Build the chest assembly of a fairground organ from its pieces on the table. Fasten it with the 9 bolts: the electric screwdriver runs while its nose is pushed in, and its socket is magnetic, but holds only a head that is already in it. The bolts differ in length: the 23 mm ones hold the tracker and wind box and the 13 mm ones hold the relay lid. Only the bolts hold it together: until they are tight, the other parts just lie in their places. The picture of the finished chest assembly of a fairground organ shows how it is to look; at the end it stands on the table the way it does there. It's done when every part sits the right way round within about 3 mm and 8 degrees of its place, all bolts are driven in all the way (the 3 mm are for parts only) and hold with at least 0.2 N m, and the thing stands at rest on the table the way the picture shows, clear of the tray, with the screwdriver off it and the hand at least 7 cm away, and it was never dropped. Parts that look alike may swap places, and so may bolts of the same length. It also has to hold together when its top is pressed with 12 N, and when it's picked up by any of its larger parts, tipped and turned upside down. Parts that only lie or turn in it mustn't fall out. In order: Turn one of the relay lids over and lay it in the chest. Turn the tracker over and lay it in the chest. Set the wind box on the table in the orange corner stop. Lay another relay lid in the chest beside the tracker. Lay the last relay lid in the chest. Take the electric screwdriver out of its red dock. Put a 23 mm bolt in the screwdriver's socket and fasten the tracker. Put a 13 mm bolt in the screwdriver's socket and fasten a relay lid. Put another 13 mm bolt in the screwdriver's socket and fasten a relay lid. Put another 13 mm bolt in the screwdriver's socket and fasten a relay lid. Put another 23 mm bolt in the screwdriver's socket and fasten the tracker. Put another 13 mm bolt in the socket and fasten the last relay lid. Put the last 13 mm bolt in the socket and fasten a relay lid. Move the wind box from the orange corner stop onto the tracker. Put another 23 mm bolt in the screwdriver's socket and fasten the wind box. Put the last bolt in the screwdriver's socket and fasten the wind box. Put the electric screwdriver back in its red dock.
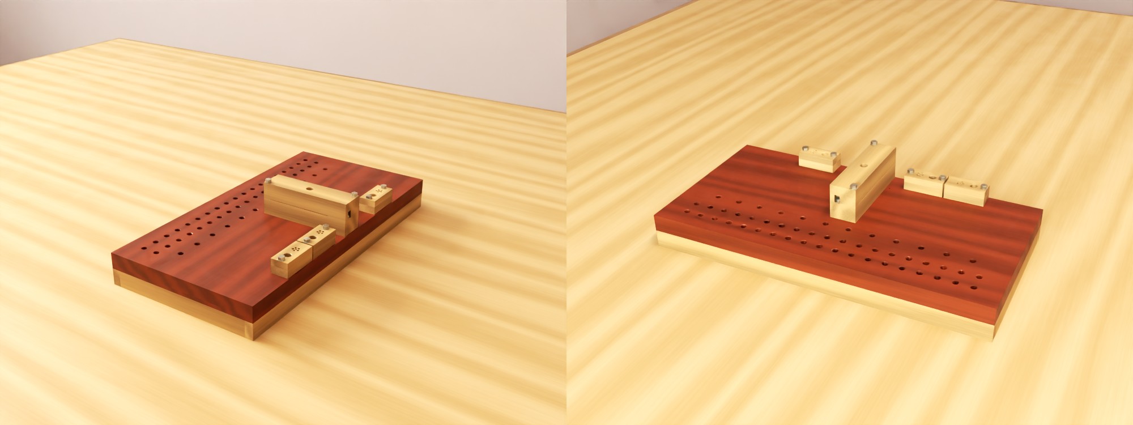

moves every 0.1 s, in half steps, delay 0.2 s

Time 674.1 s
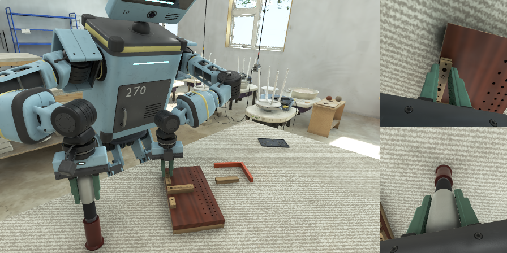C521 R440596365500600500406500465034e364541380 L483623434500600500598500520016e542544478

L498496498
L500498498
L502502500
L502500502
L501498504
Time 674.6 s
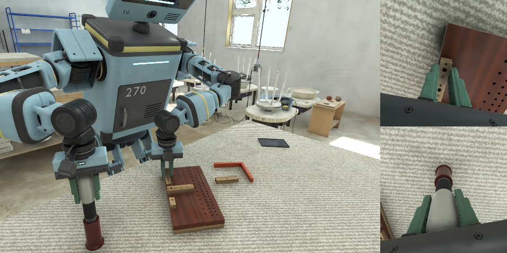C521 R440596365500600500406500465034e364541380 L483623434500600501598500520016e541544477

L498500500
L497502496
L499500496
L504498497
L502500502
